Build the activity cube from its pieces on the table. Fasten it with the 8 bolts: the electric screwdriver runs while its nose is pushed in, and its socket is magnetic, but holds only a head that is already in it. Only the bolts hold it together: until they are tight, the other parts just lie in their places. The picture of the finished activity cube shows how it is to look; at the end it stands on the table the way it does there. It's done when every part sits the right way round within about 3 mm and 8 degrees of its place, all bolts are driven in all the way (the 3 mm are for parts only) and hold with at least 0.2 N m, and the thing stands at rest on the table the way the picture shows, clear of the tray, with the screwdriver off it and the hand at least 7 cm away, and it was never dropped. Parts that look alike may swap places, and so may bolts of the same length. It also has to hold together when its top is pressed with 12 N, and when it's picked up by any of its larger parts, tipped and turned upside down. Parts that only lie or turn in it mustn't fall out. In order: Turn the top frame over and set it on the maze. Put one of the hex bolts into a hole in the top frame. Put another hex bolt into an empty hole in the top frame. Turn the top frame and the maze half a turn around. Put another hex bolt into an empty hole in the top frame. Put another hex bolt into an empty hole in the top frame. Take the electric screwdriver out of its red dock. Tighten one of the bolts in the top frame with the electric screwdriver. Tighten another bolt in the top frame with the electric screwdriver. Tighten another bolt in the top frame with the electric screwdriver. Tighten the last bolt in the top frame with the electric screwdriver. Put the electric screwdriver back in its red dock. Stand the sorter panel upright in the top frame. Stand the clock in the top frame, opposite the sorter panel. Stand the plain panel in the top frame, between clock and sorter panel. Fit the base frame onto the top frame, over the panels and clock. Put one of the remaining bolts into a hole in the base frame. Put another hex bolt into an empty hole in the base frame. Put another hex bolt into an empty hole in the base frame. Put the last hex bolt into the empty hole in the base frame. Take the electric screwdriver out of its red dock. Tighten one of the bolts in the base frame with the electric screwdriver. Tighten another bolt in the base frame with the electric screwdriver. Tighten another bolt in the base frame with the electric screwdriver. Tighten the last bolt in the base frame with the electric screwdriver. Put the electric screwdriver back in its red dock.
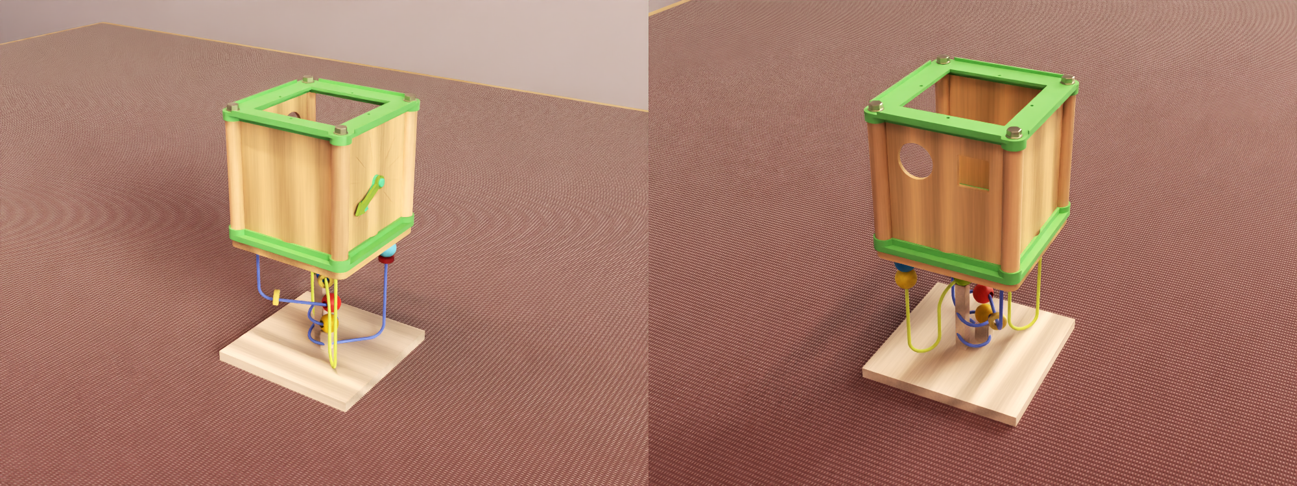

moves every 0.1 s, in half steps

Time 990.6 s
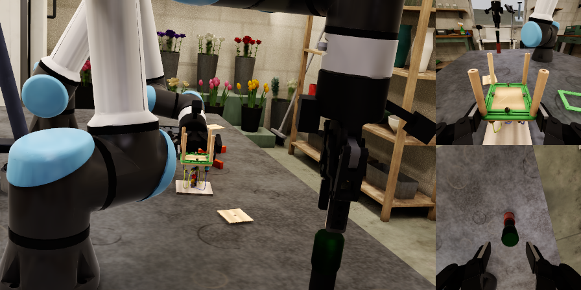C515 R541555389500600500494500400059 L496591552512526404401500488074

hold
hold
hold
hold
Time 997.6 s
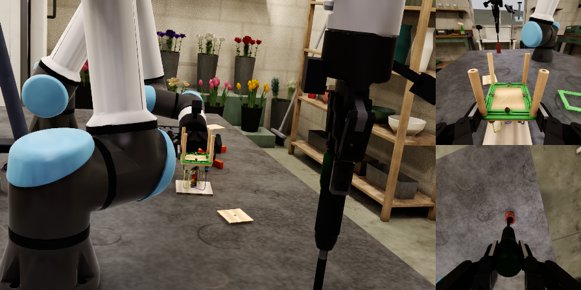C515 R541545390500600500496500400034 L496591552512526404401500488074

R482446560500480500500
R474464578501474502500
R470472591501472502500
R469476599500470500500
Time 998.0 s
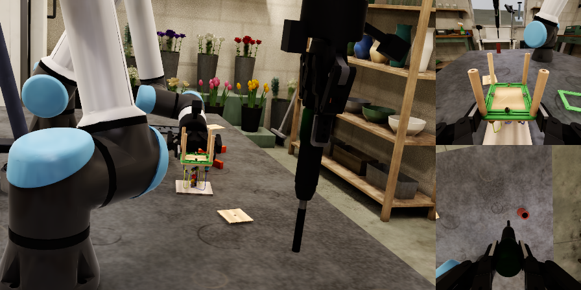C515 R535535408500600500517500401034 L496591552512526404401500488074

R471480602502468499500
R473482601503468501500
R471484602501468502500
R471484602500466500500
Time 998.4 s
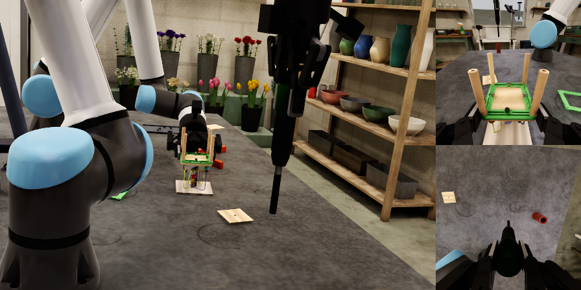C515 R529532431500600499540499408034 L496591552512526404401500488074

R470486605502466499500
R469486603503468501500
R471486602503470501500
R472484604503468501500
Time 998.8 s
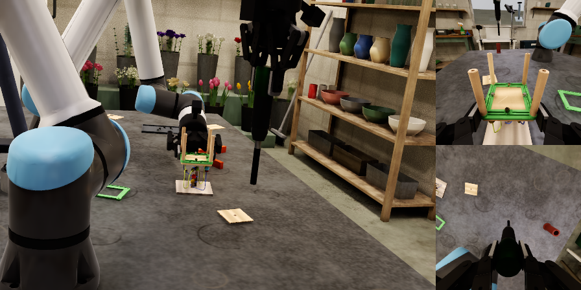C515 R523529453500600499561499420034 L496591552512526404401500488074

R471486602503468501500
R470488600503468501500
R471492602503468501500
R473492606503466501500
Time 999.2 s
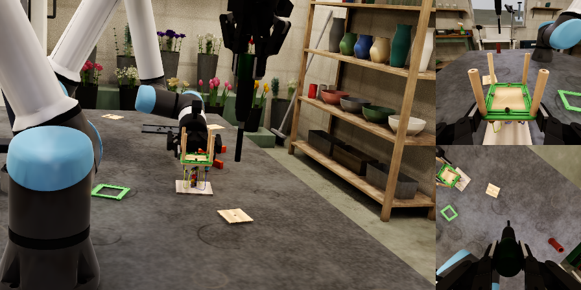C515 R517527475500600499578500437034 L496591552512526404401500488074

R472494604502468499500
R472496604502468499500
R471498606503468501500
R469498607503468501500
